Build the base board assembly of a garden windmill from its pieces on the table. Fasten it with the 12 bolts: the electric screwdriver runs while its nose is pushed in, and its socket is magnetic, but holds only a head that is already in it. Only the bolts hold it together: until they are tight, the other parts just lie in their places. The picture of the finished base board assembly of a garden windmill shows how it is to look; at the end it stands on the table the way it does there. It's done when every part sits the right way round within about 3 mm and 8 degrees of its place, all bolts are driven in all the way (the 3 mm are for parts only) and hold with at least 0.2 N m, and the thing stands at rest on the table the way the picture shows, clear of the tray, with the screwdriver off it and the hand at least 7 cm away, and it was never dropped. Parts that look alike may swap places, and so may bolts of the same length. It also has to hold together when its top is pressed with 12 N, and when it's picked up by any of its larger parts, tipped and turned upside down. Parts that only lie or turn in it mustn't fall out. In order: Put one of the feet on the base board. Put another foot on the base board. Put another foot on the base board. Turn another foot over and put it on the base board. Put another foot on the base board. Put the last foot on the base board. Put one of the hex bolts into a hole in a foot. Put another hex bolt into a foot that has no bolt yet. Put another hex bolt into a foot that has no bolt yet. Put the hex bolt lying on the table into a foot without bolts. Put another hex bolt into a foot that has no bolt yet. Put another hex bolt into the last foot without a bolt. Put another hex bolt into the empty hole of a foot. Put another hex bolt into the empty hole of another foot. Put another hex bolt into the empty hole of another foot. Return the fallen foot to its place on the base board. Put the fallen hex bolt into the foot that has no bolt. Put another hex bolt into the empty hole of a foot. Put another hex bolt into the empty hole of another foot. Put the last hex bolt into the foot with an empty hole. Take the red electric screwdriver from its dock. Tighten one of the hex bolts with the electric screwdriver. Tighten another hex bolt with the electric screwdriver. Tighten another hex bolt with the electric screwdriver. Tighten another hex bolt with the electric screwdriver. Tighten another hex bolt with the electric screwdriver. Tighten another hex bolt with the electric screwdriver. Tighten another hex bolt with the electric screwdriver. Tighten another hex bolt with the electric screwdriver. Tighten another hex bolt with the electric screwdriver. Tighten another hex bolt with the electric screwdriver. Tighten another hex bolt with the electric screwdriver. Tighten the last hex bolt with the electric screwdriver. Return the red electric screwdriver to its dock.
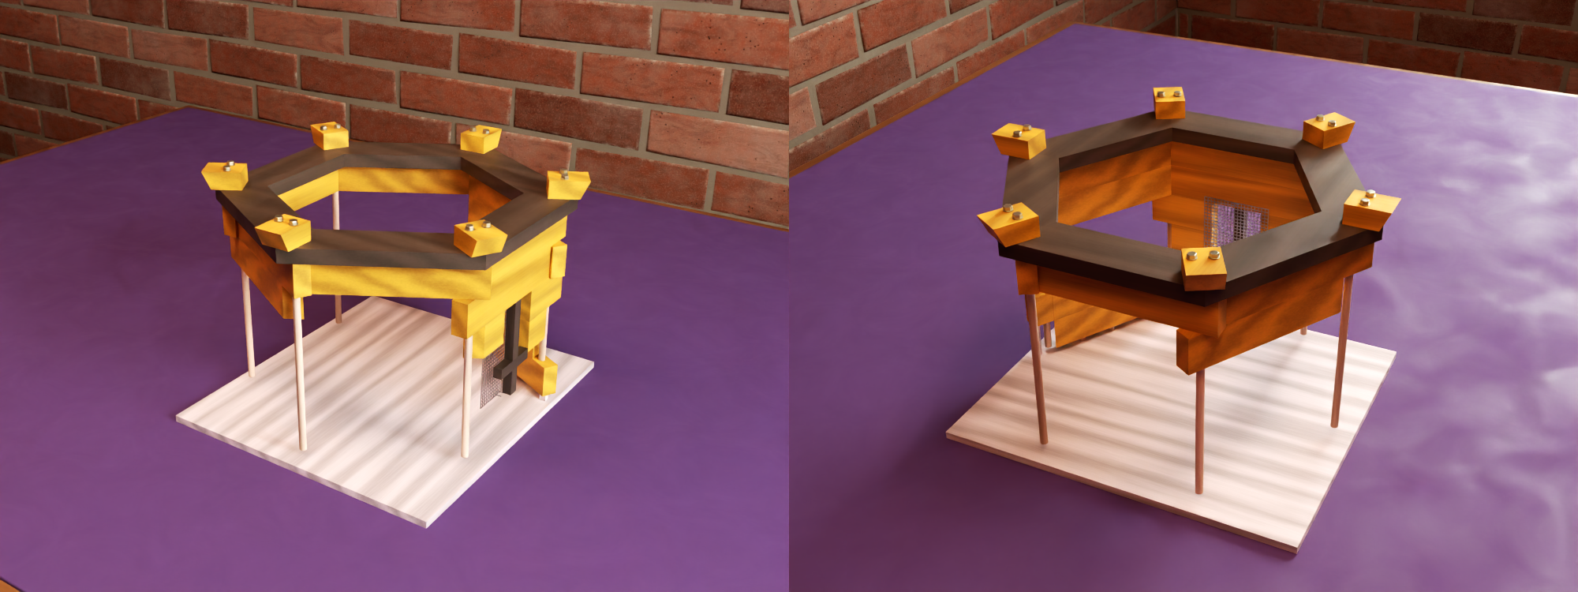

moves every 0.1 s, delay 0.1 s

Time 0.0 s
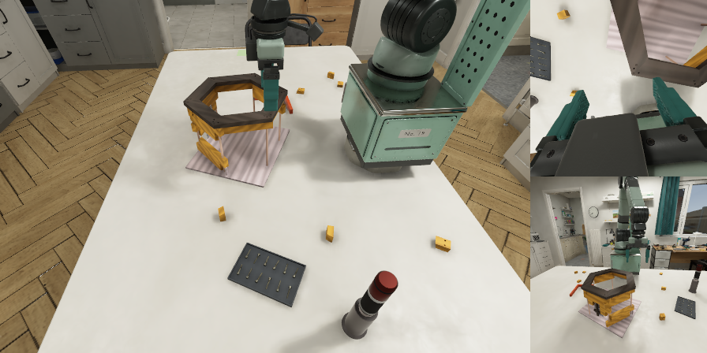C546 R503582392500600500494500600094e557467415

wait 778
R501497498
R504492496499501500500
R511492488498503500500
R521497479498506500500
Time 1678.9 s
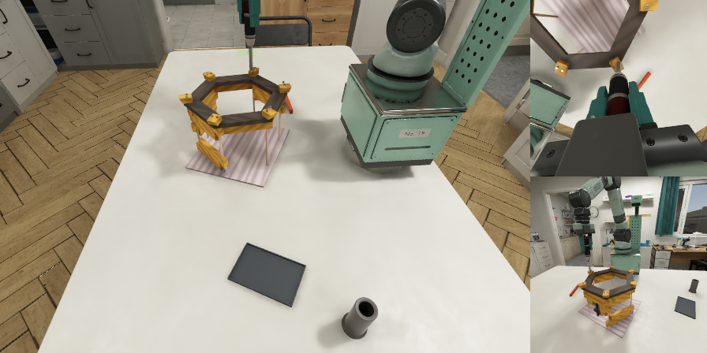C546 R490564459499600500425500566030e559466440

hold
hold
hold
Re495501495
hold
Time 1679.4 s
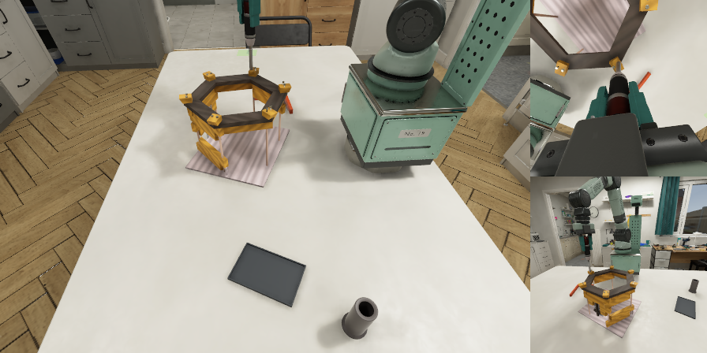C546 R490564459499600500425500566030e559466440

R500504500
hold
hold
hold
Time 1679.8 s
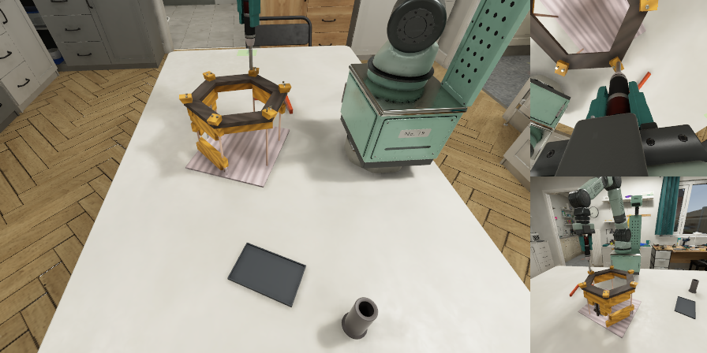C546 R490564459499600499425500566030e559466439

R501502500
R501500500500499500500
R501499500500498500500
R500499500500498499500
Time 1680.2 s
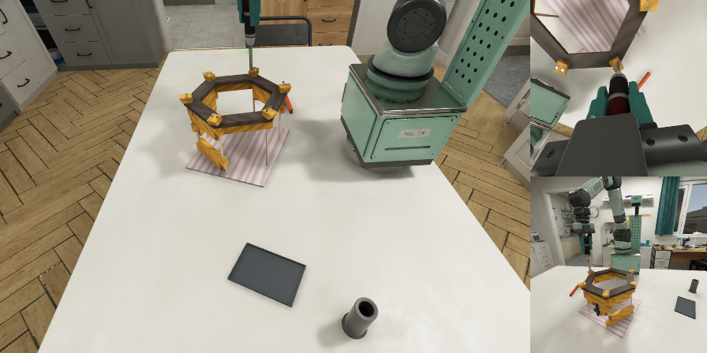C546 R490563459499600499425500566030e559466439

R500499500500498499500
R500498500500498500500
R500496500501498500500
R500495500
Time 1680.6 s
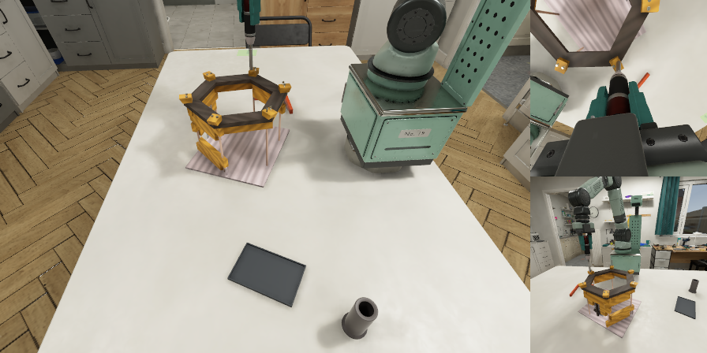C546 R490563459499600499423500563030e559466439

hold
R500498500
hold
hold
hold
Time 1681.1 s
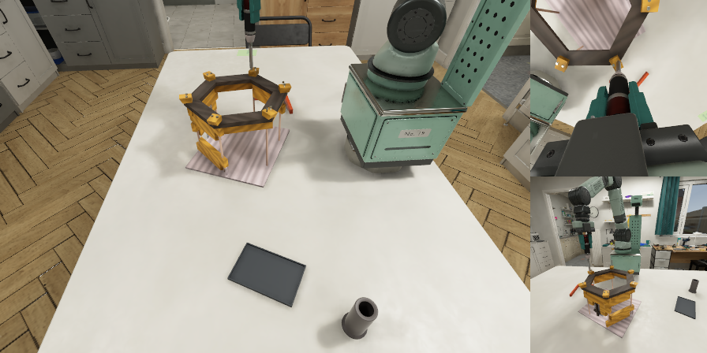C546 R490561459500600500422500563030e560465438

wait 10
R500498500
R500494500
R501492500500501500500
R505494498499503500500
R508496497499504500500
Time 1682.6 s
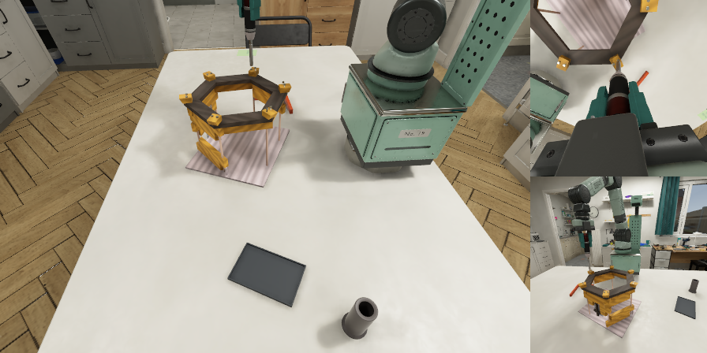C546 R491559459500600500423500564030e561465438

R507500498500503500500
R504502498
R502501499
hold
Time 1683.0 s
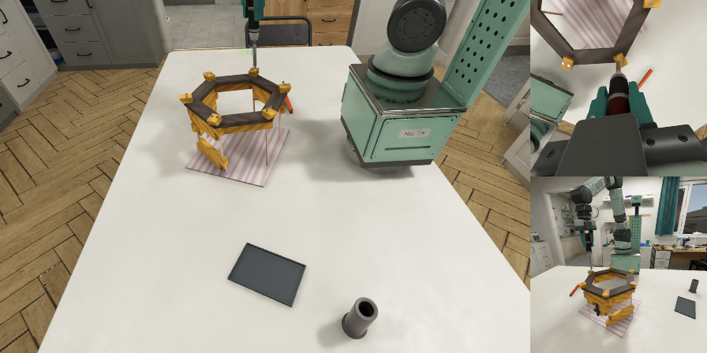C546 R493560458499600499425500566030e563464437

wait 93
R500500500
R500501500
hold
R500501500
hold
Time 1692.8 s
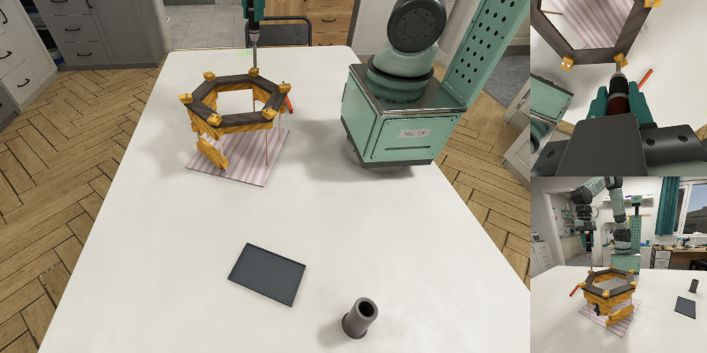C546 R493560458500600499425500566030e563464437

R500500500
R500500500
hold
R500501500
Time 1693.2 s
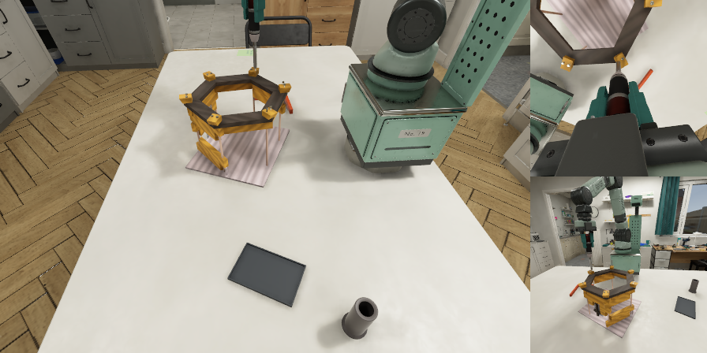C546 R493561458499600499425500566030e563464437

hold
hold
hold
hold
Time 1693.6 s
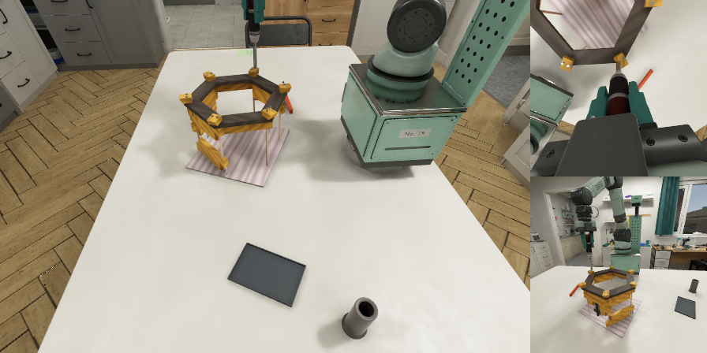C546 R493561458500600499425500566030e563465437

hold
hold
hold
hold
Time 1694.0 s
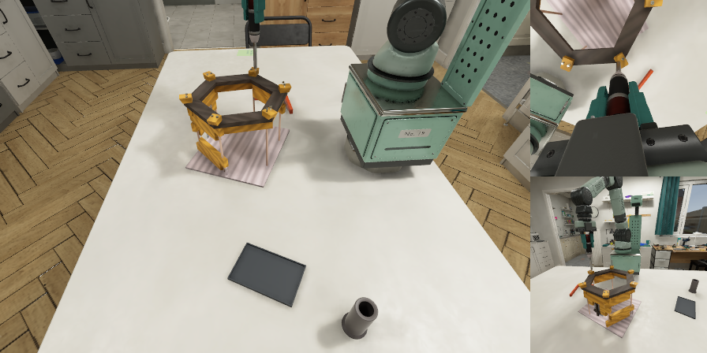C546 R493561458500600499425500566030e562465437

hold
hold
hold
hold
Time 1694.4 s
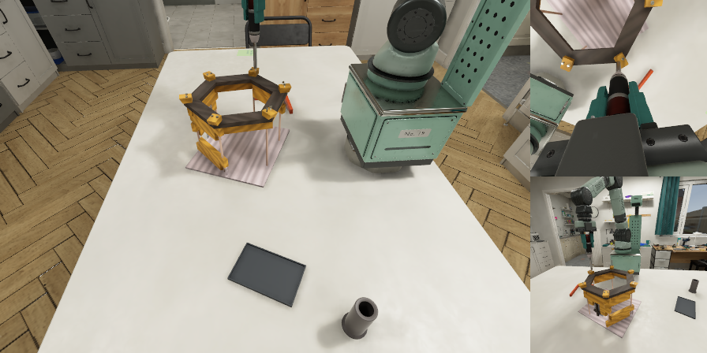C546 R493561458500600499425500566030e562465437

hold
hold
hold
hold
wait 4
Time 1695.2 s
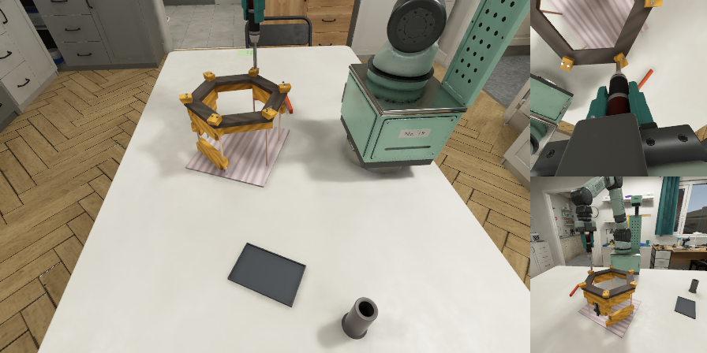C546 R493561458500600499425500566030e562465437

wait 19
R500500500
R500502500
R500504500
R500505500
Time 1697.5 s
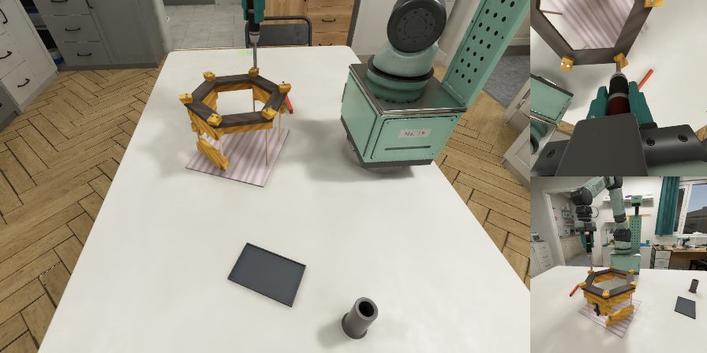C546 R493561458500600499425500566030e562465437

hold
hold
R500504500
hold
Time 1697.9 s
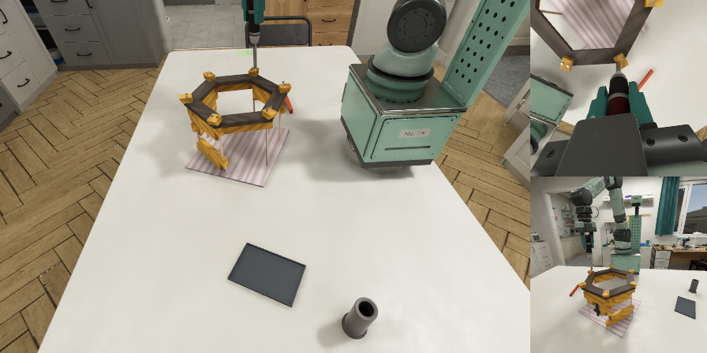C546 R493562458500600499425500566030e562465438

hold
R500504500
hold
hold
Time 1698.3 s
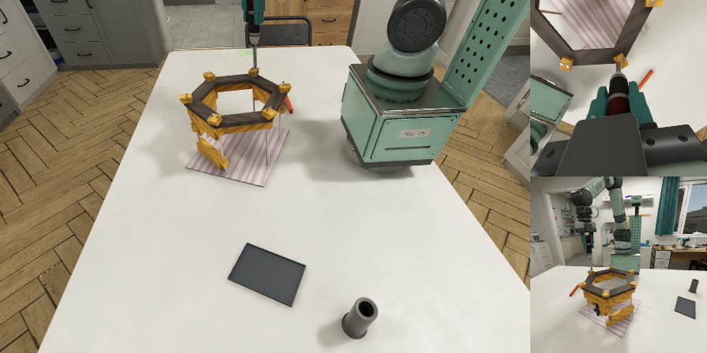C546 R493562458500600499425500566030e562465438

R500504500
hold
hold
R500504500
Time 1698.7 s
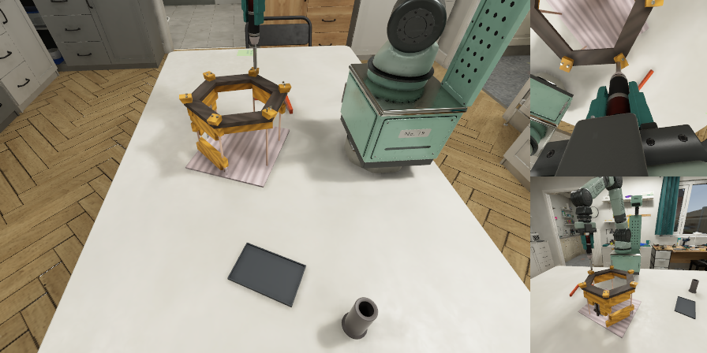C546 R493562458500600499425500566030e562465438

hold
hold
R500504500
hold
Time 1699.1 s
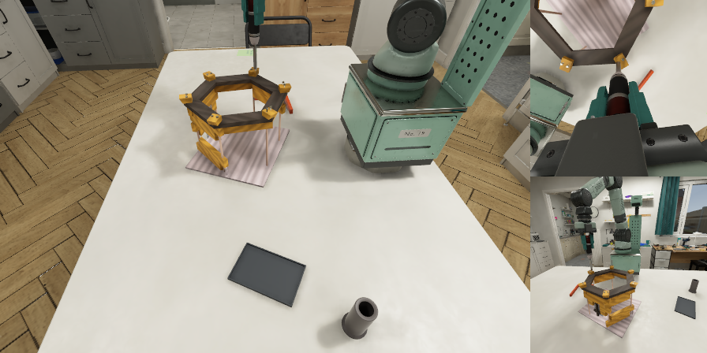C546 R493562458500600499425500566030e562465438

hold
R500504500
hold
hold
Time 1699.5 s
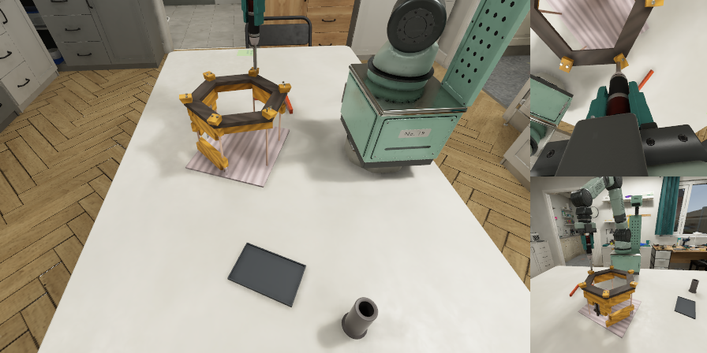C546 R493563458500600499425500566030e562465438

R500504500
hold
hold
R501504500
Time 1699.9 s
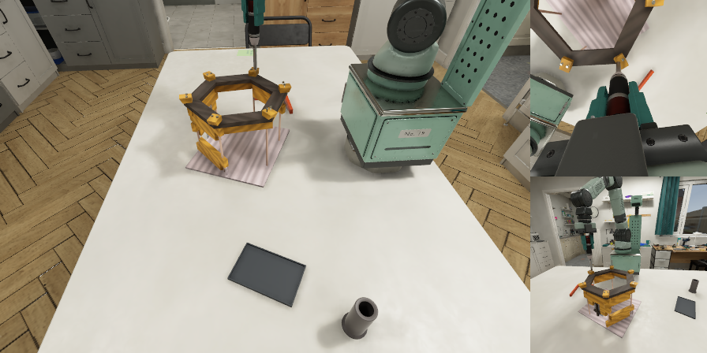C546 R493563458500600499425500566030e561465438

hold
R500504500
hold
R500504500
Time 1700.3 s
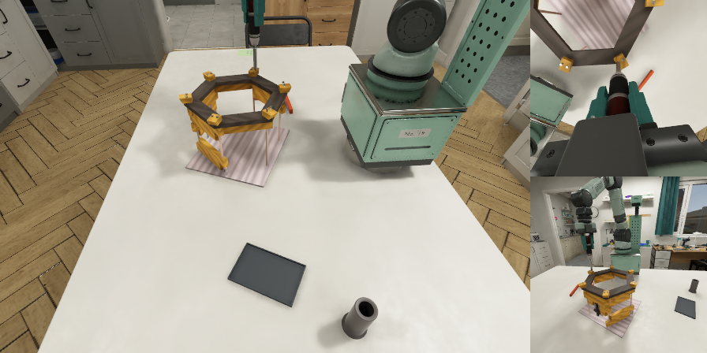C546 R493563458500600499425500566030e562465438

hold
hold
R500504500
hold
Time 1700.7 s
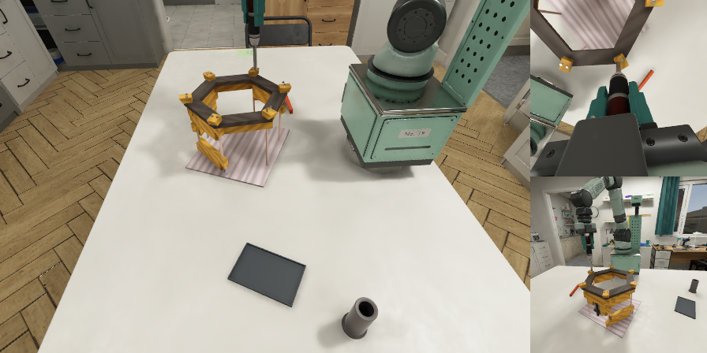C546 R493563458500600499425500566030e561465438

R500504500
hold
R500504500
hold
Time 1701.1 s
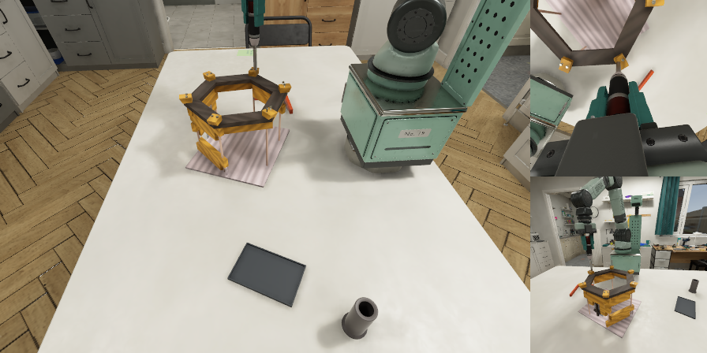C546 R493563458500600499425500566030e561465438

R500504500
hold
R500504500
hold
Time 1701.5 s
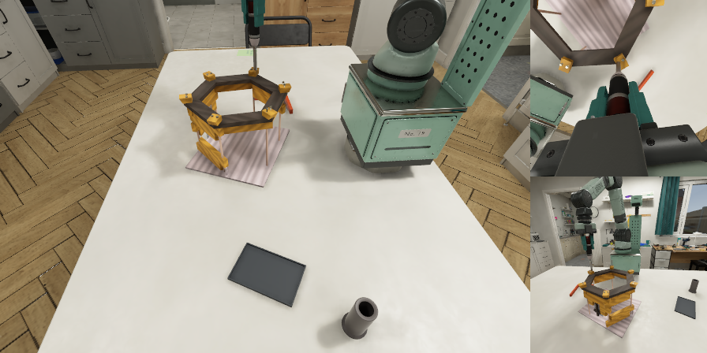C546 R493563458500600499425500566030e561465438

R500504500
hold
R500504500
hold
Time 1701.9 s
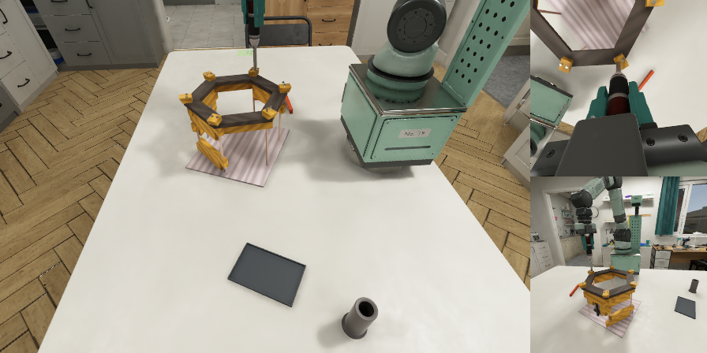C546 R493563458500600499425500566030e561465438

R500504500
hold
R500504500
hold
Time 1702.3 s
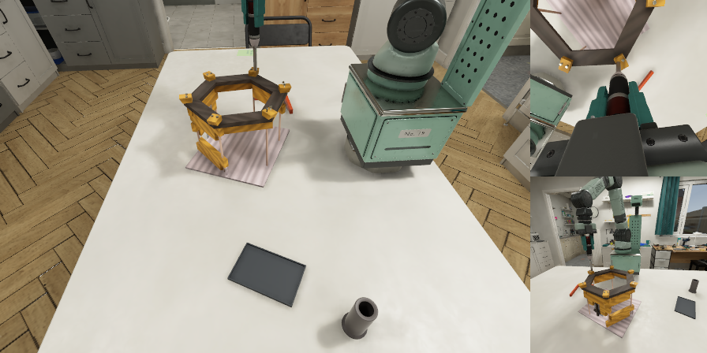C546 R493564458500600499425500566030e561465438

hold
hold
hold
Re497500496
hold
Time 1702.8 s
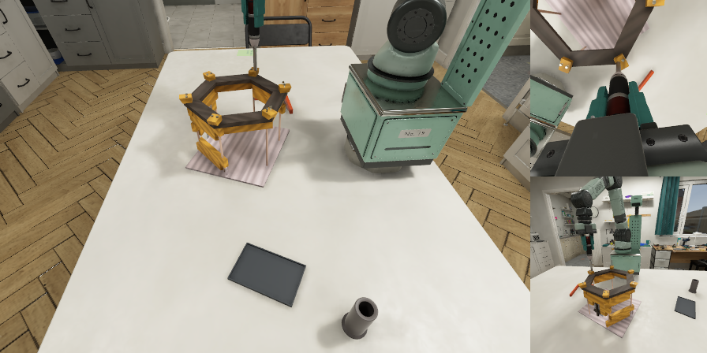C546 R493564458500600499425500566030e561465438

hold
hold
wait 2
R501501500
R501499500500499501500
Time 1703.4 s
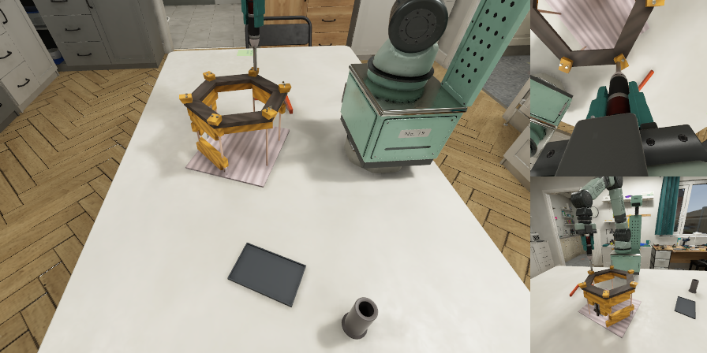C546 R493564458500600499425500566030e561465437

R501499501500498500500
R500499501500498500500
R500499501500498500500
R500498500501498500500
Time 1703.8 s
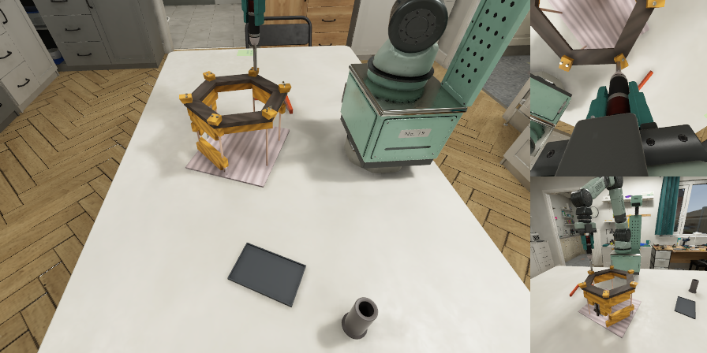C546 R493563458499600499424500565030e561465437

R500497500501498500500
R500495501
R500496501
hold
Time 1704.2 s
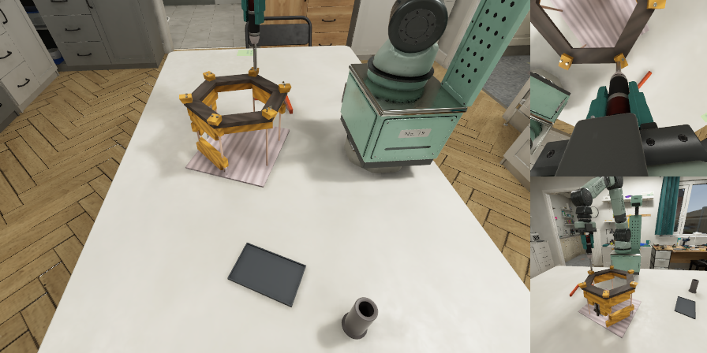C546 R493562458499600500422500563030e562465437

hold
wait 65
R500497500
R501491499
R504486495
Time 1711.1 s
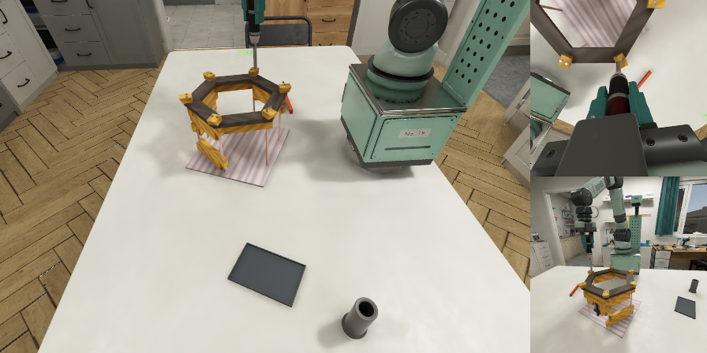C546 R493561458500600500422500563030e562465436

R511485487500501500500
R519487479500502500500
R525490473500503500500
R527494470500503500500
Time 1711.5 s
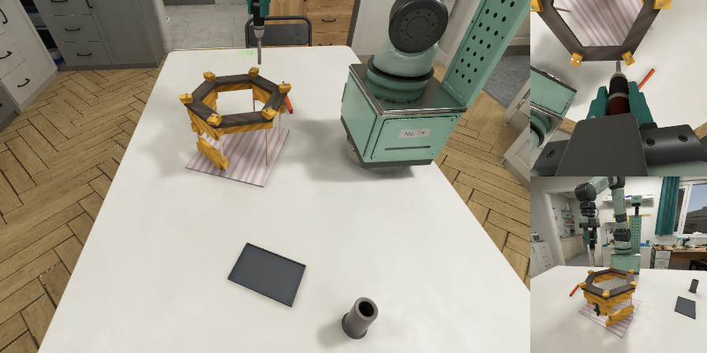C546 R498556453499600500423500564030e569462433

R526499471
R523502474499501499500
R520505478
R515507485
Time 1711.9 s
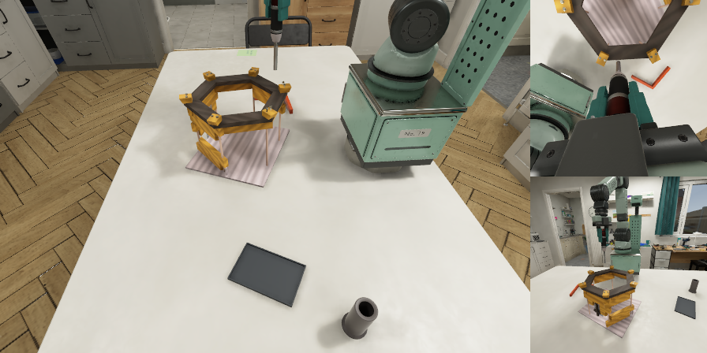C546 R509555440500600500425500566030e582461428

R509508490
R504507494
hold
hold
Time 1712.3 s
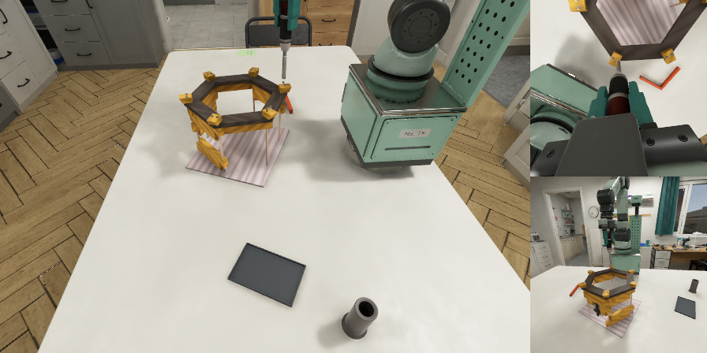C546 R514559435500600499425501567030e584460427

hold
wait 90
R500500500
R499502501
R499503500
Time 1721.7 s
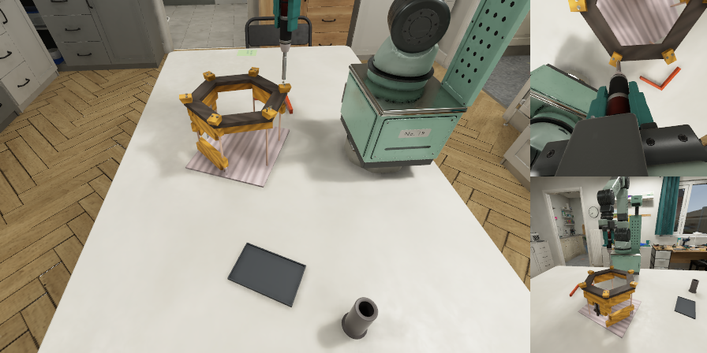C546 R513559435500600499425501566030e584460427

R499502500
R500501500
R500501500
hold
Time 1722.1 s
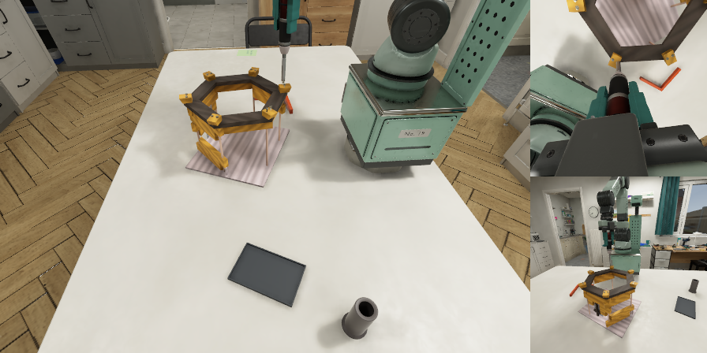C546 R513560435500600499425501566030e583460427

R501500500
R501500500
R500501500
hold
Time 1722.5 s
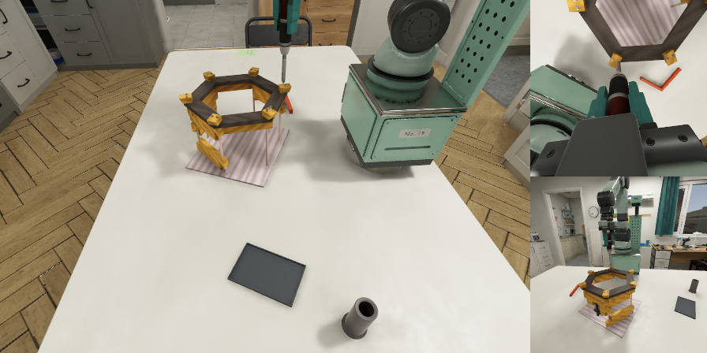C546 R513560435500600499425501566030e583460427

R500499500
hold
hold
hold
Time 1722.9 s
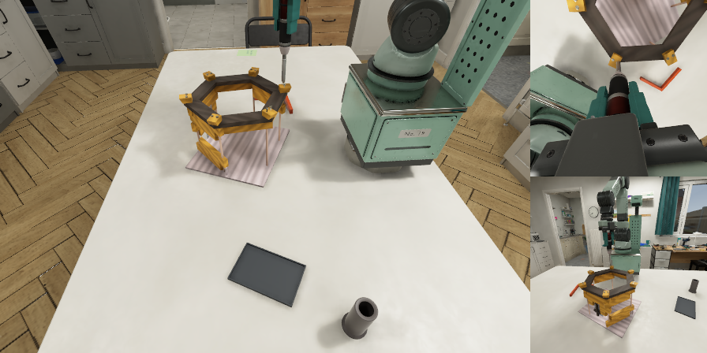C546 R513560435500600499425501567030e583460427

hold
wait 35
R500499501
hold
R500498501
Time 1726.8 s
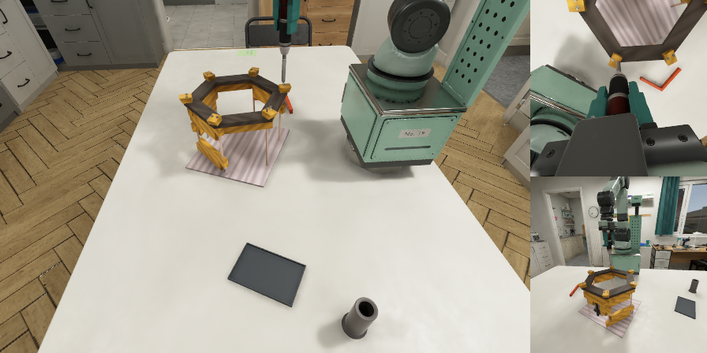C546 R513560435500600499425501566030e583460427

R500499501
hold
R500500500
R500500500
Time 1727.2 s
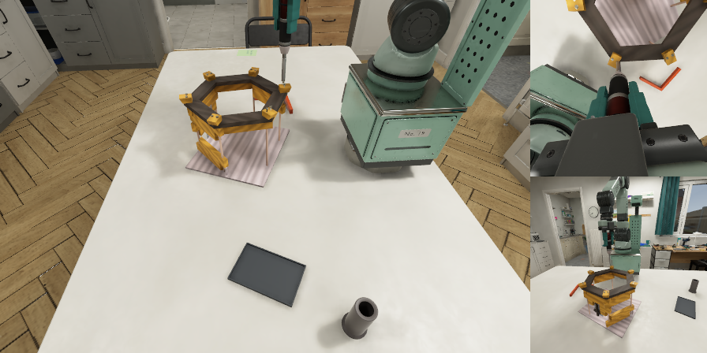C546 R513560436500600499425501566030e583460427

R500501500
R500501500
R500499500
hold
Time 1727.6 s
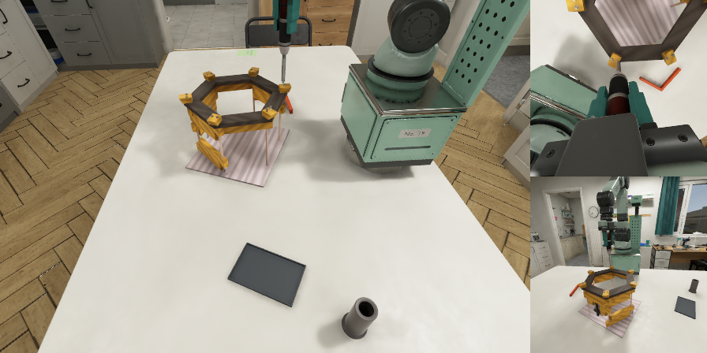C546 R513560436500600499425501566030e583460427

hold
hold
hold
hold
hold
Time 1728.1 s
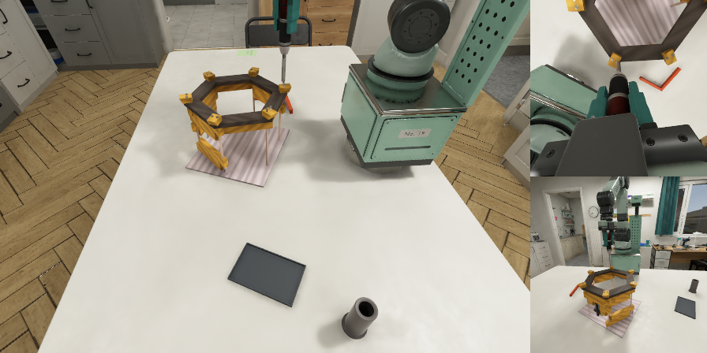C546 R513560436500600499425501566030e583460427

hold
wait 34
R500499499
R500498499
R500498498
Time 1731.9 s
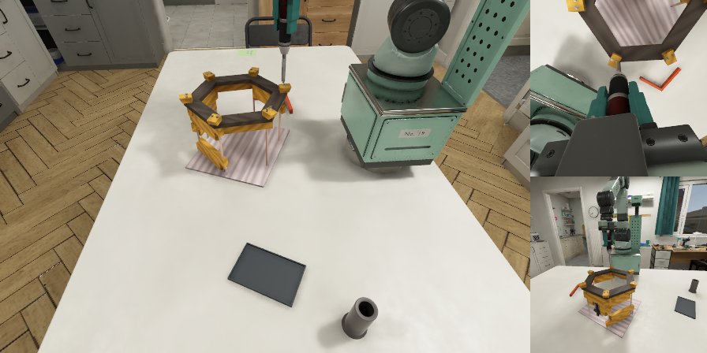C546 R513560435500600499425501567030e583460427

hold
R500500499
R500501500
hold
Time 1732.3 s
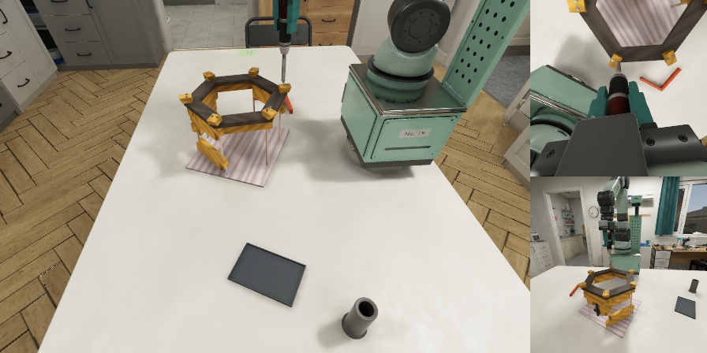C546 R513560435500600499425501566030e583460427

R500500500
R500499500
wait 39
R500498501
hold
